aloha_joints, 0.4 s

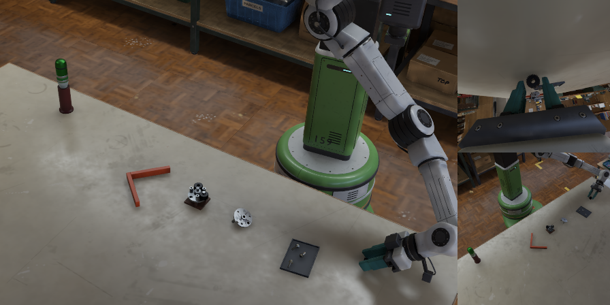R joints -76 54 84 39 -103 -96 128, 716 271 26, 2 -76 -65, 100 3 0, 35. Torso joints 450. Base. Camera 2000 317 1349, -73 -26 -63, -36 93 5
[-1.326, 0.950, 1.466, 0.685, -1.798, -1.679, 2.233, 0.37, 0.450, 0.000, 0.000, 0.000]

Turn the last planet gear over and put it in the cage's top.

[-1.324, 0.951, 1.465, 0.680, -1.798, -1.679, 2.235, 0.00, 0.450, 0.000, 0.000, 0.000]
